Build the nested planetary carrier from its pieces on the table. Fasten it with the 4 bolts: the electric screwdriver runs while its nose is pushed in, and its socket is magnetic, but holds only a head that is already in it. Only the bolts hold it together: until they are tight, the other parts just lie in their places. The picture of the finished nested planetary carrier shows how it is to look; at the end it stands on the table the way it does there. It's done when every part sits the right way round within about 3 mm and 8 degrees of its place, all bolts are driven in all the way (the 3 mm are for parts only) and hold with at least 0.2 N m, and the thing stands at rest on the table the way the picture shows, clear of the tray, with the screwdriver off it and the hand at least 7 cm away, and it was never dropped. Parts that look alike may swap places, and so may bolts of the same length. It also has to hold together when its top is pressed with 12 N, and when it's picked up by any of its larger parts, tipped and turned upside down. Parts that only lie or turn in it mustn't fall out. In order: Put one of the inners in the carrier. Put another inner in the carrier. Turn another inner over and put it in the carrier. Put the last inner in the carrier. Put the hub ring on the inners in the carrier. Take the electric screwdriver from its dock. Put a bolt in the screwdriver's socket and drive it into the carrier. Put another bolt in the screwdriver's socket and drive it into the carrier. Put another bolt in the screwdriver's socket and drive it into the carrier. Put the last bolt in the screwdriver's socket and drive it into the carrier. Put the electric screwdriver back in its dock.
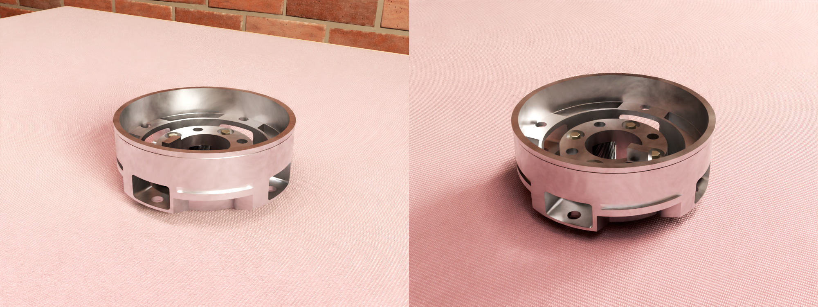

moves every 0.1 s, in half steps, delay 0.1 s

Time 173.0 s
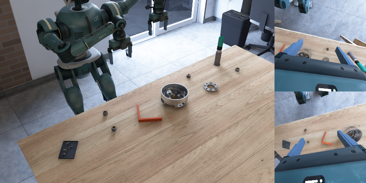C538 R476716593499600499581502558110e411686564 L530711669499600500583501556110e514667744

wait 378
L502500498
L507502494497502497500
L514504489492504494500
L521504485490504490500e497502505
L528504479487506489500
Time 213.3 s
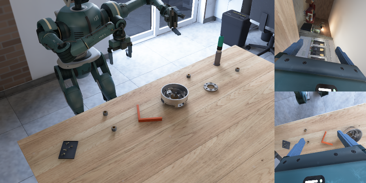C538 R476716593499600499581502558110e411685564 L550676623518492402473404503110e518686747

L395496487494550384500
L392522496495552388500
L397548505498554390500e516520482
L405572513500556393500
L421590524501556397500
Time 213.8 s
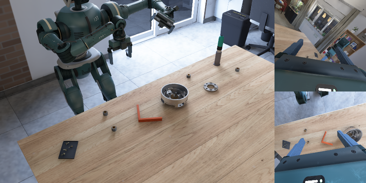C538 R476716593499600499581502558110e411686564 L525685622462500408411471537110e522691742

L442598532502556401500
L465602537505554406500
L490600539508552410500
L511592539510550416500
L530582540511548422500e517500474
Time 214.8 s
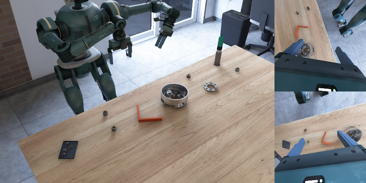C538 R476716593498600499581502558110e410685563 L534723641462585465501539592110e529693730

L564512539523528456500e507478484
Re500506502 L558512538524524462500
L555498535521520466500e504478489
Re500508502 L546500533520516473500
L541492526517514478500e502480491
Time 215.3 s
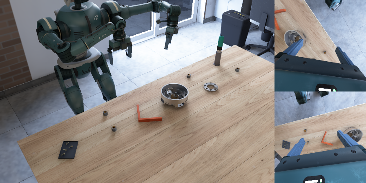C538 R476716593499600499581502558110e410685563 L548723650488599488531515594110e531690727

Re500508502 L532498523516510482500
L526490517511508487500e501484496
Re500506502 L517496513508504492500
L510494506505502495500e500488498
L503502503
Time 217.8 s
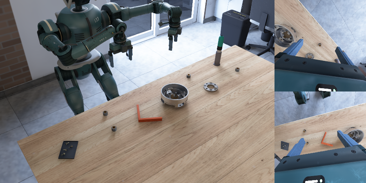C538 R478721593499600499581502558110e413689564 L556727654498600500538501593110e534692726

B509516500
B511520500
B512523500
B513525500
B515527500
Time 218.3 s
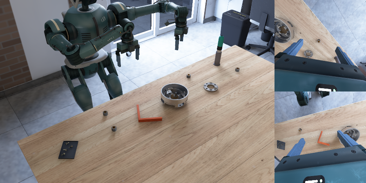C538 R489721595499600499581502558110e425689565 L567727656498600499538501593110e546692727

B516530500
B518533500
B519534500
B519536500
B520537500
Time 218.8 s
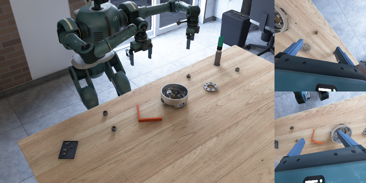C538 R506721597499600499581502558110e440689567 L584727658498600499538501593110e562692729

B521538500
B522539500
B521540500
B521541500
B522541500
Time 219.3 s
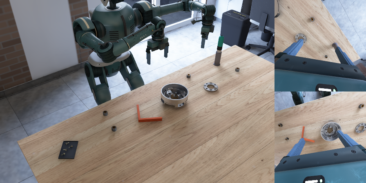C538 R531721600499600499581502558110e468689571 L609727661498600500538501593110e590692733

B522540500
B522539500
B521538500
B520538500
B519536500
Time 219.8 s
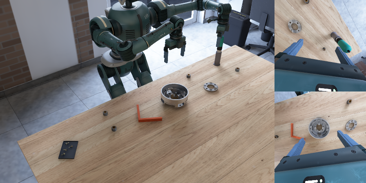C538 R555721603499600499581502558110e492689574 L633727664498600499538501593110e613692736

B519534500
B518532500
B516530500
B515529500
B514526500
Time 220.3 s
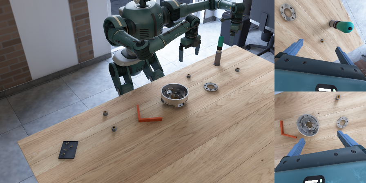C538 R573721605499600499581502558110e507689576 L651727666498600500538501593110e629692737

B512523500
B511520500
B509517500
B507513500
B505510500
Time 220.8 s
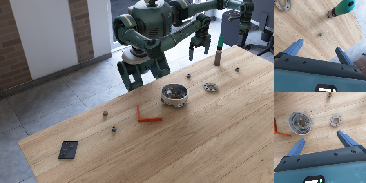C538 R587721607499600499581502558110e522689578 L665727669498600499538501593110e643692739

B504507500
hold
hold
hold
hold
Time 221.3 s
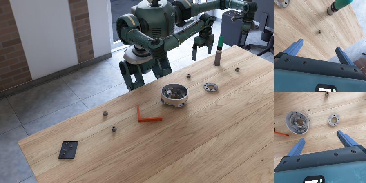C538 R589721608499600499581502558110e524689578 L668727669498600500538501593110e645692740

R502500500
hold
hold
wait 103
R501502496500500498500
R504504489497502497500
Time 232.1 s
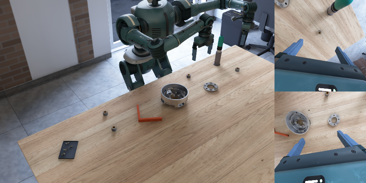C538 R589721607499600499581502558110e524689578 L668727669498600499538501593110e645692740

R508508480494504493500
R512512471493506487500
R515516460490506484500
R518518451487506480500
R517520441485506479500
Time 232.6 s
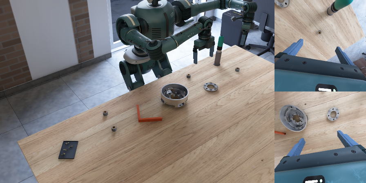C538 R592724600509599492584497555110e519691575 L668727669498600499538501593110e645692740

R517520432482506475500
R518518424477506472500
R516516418475504471500
R513512411470502468500
R508506408468500466500
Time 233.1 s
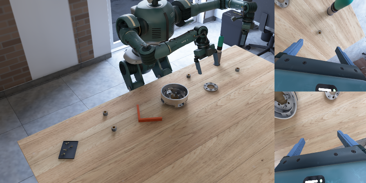C538 R597728580531591473584487553110e508696569 L668727669498600499538501593110e645692740

R504502409464498467500
R499496412460494468500
R490492420456490471500
R484486430455484471500
R479484443451480474500
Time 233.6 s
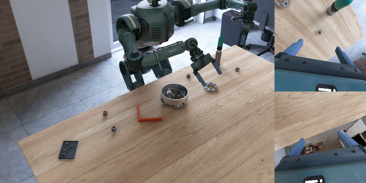C538 R597727558557564448576483563110e490703565 L668727669498600499538501593110e645692740

R472480459450476479500
R466478475447472481500e413516503
R461478490442466487500
R455478500435462494500
R445478500425460505500
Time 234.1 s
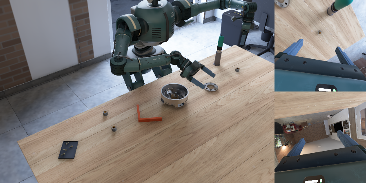C538 R589722550580525445555509583110e467707567 L668727669498600499538501593110e645692740

R435482494415458515500e396504532
R430488491407460523500
R424502493403462532500
R418520500404464538500
R411536504405462544500
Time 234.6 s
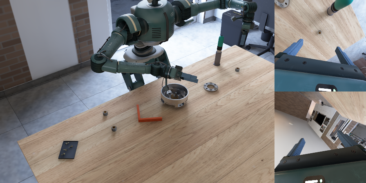C538 R572719549593506464521573566110e446706574 L668727669498600499538501593110e645692740

R401554508409462549500
R392568510414460554500
R384578514421458559500
R374582512428456562500
R363582511437454564500
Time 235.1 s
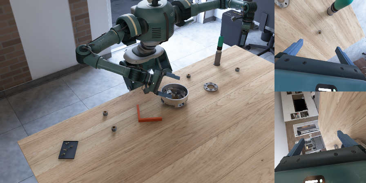C538 R541737551593535488464591481110e423698591 L668727669498600499538501593110e645692740

R353580511445454566500
R346572510453454566500e465462553
R343562511463456564500
R345546511473458562500
R347534512481462560500
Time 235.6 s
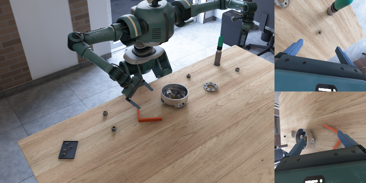C538 R501756553562578496443541429110e413687605 L668727669498600499538501593110e645693740

R353522513486466556500
R365512512491470551500e488474536
R378502513496472546500
R394498514499478539500
R410494512501482533500
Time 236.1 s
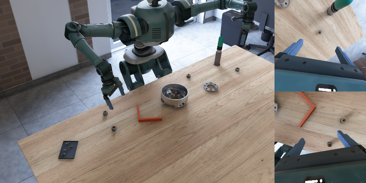C538 R467760556524597499454510412110e411680614 L668727669498600499538501593110e645692740

R428490510502486526500
R446490508502490520500
R464494506503494514500
R482498504502496508500
hold
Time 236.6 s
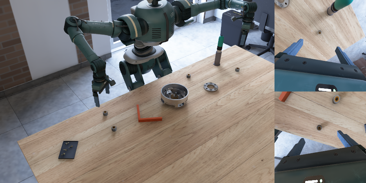C538 R449758559502600502464502407110e410675618 L668727669498600499538501593110e645692740

hold
hold
hold
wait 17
R500502500500500500460 L500504500500500500460
R500508500500500500460 L500512500500500500460
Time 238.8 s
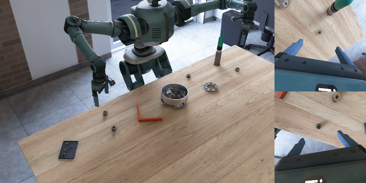C538 R448758559501600502465502406110e410674618 L668727669498600499538501593110e645692740

R500518500500500500460 L500526500500500500460
R500528498500502500460 L500544498500500500460
R500540500500502500461 L500562498500500500461
R500550502e500518484 L500580498
R502550500 L500592498
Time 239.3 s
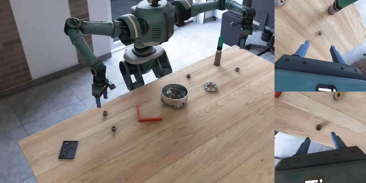C538 R448767559501600502464502407062e411677615 L668741668498600500538501593062e645694741

R502546498 L499598496
R500538500 L499598496
R500526500 L499592496
R500514500 L498580498
L498566498
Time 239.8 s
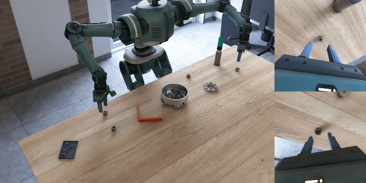C538 R448775559501600502464502407050e412680611 L667765668498600500538501593050e645698740

L500548498
L500530500500500498500
L500516500
L498508500
L500502500
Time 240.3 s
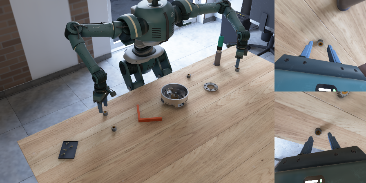C538 R448775559501600502464502407050e412680611 L667773667499600500538501593050e646699738

hold
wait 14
L500502500
L500508502
L502516502500500500488
L503524503
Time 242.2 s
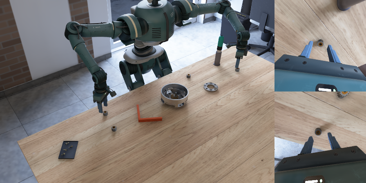C538 R448775559501600502464502407050e412680611 L667774668499600500538501593050e646699738

L503530503
L503530503
L502524502
L500516500498500500500
L500508500
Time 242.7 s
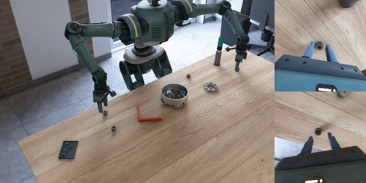C538 R448775559501600502464502407050e412680611 L668781668499600500538501593038e646701737

hold
hold
L500500500
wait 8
L500500500500500500480
hold
hold
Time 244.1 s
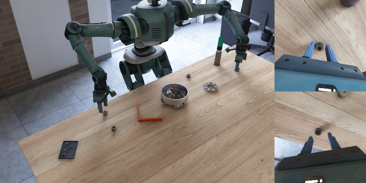C538 R448775559501600502464502407050e412680611 L668782668499600499538502593029e646701737

hold
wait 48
L500498500
L500492500
L498480498
L493466495
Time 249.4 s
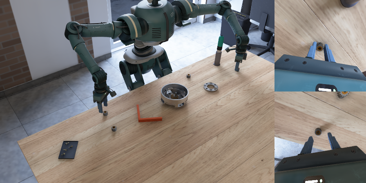C538 R448775559501600502464502407050e412680611 L668781668499600499538502593026e646701738

L486452491
L474442483
L460434476
L448432469
L438436461e509486477
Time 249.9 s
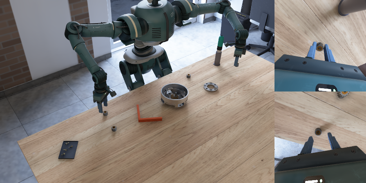C538 R448775559501600502464502407050e412680611 L662768665499600499538502593026e646699739

L429444457
L424460454
L419476451
L415488450e516498437
L410498447
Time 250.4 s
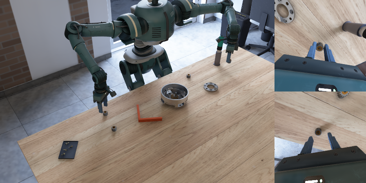C538 R448775559501600502464502407050e412679611 L644756654499600499538501593026e649697730

L408504445
L408506445500502502500
R500500500 L408508445e502502401
Re500502502 L407508443500500500500
L407506443
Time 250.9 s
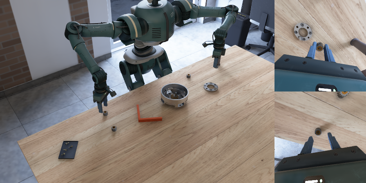C538 R448775559501600502464502407050e412680612 L617757637499600500539501592026e651697701

L407506443
L407508443
L407506441
L407506443
L408506445
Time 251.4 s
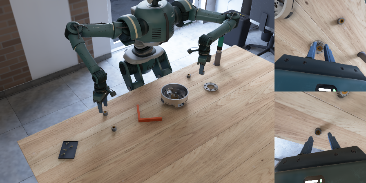C538 R448775559501600502464502407050e412680611 L593758622499600500538500592026e643700673

L408506445
L405506444
L405506444
L405504444
L408506445
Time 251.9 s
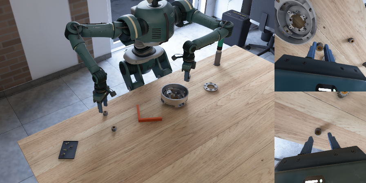C538 R448775559501600502464502407050e412680611 L570760609499600500538500592026e629702654

L410506447
L420506453
L431504458
L450504468
L466502479
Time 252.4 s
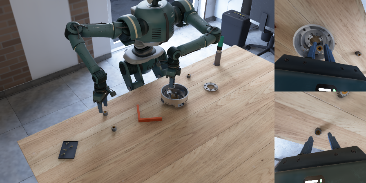C538 R448775559501600502464502407050e412680611 L548761595499600500538500592026e608703640

L483502489
L493500495
hold
hold
hold
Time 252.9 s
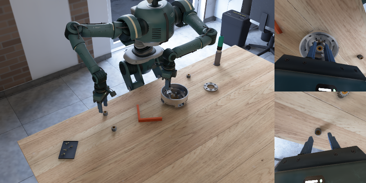C538 R448775559501600502464502407050e412680611 L543762592499600499538501592026e603704637

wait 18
L500502500
L500508502
L500520502
L501534504
L503544503
L503540503
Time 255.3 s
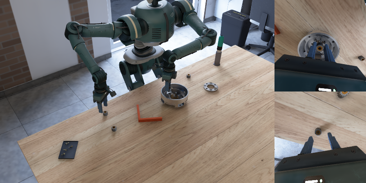C538 R448775559501600502464502407050e412680611 L543766593499600499538501592026e603705638

L503528503
L500514502
hold
hold
hold
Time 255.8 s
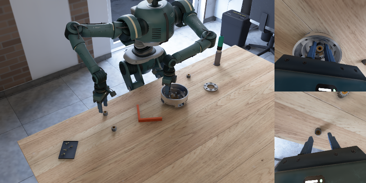C538 R448775559501600502464502407050e412680611 L544772593499600499538501592026e603709638

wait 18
L498504500
L498506500500498500500
L500506500
L500504500500498500500
L500504500500498500500
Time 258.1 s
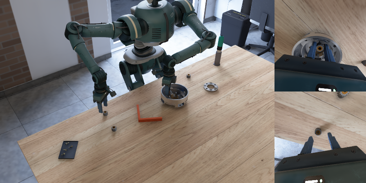C538 R448775559501600502464502407050e412680611 L544773593499600499537501593026e603709638

L500506500502496500500
hold
L500506500500498500500
L500506500500498500500
hold
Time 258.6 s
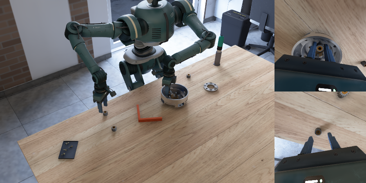C538 R448775559501600502464502407050e412680611 L544773593499600499535501594026e602709638

hold
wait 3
Le502494500
hold
hold
hold
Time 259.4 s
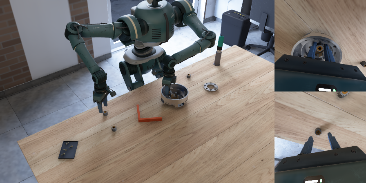C538 R448775559501600502464502407050e412680612 L544773593499600500535501594026e602708638

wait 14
L500504500500498500500
L500502500500494500500
L500500500500486502500
L500498498500476502500
L500496498500468500500
L500496498500464498500
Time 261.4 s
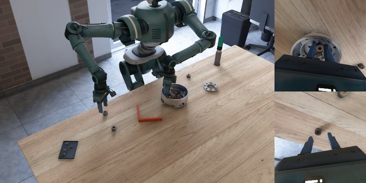C538 R448775559501600502464502407050e412680612 L544773593498600500522501597026e602709638

L500494498500462500500
L500494498500460500500
L500492498500458500500
L501488496500450500500
L503486493500444500500
